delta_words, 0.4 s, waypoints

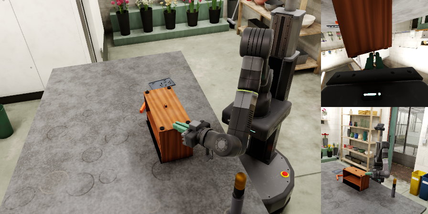R 11 671 793, -71 14 69, -70 -1 -71, 6. Base. Camera 867, -5 59 81, 100 8 0

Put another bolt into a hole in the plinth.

R right 1 down 3 away 1 close 6 B500500500
